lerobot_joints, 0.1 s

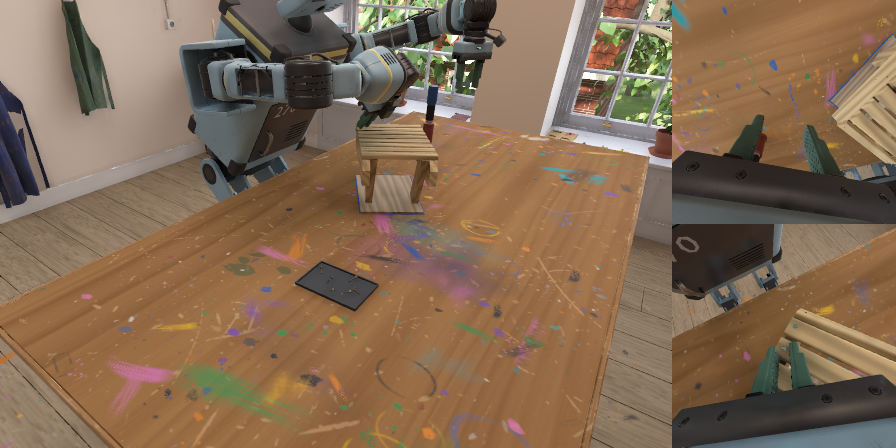R joints 128 13 -94 99 -45 80 96, 331 41 192, -60 18 -78, 26 96 2, 15. L joints 142 53 -93 94 104 -104 13, 520 320 282, 0 -1 -100, -49 -87 0, 52. Torso joints 358. Base. Camera 974 -1011 563, -50 71 -50, 81 58 2
{"right_j1.pos": 127.6, "right_j2.pos": 13.3, "right_j3.pos": -93.7, "right_j4.pos": 99.2, "right_j5.pos": -45.3, "right_j6.pos": 80.4, "right_j7.pos": 95.9, "right_grip.pos": 14, "left_j1.pos": 142.3, "left_j2.pos": 53.0, "left_j3.pos": -92.7, "left_j4.pos": 93.8, "left_j5.pos": 104.5, "left_j6.pos": -103.5, "left_j7.pos": 12.9, "left_grip.pos": 47, "t1.pos": 357.8, "forward.pos": 0.0, "left.pos": 0.0, "turn_left.pos": 0.0}

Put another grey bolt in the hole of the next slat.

{"right_j1.pos": 128.3, "right_j2.pos": 13.3, "right_j3.pos": -93.1, "right_j4.pos": 99.0, "right_j5.pos": -44.5, "right_j6.pos": 81.1, "right_j7.pos": 96.2, "right_grip.pos": 14, "left_j1.pos": 142.3, "left_j2.pos": 53.0, "left_j3.pos": -92.7, "left_j4.pos": 93.8, "left_j5.pos": 104.5, "left_j6.pos": -103.5, "left_j7.pos": 12.9, "left_grip.pos": 47, "t1.pos": 357.8, "forward.pos": -0.1, "left.pos": 0.0, "turn_left.pos": 0.0}
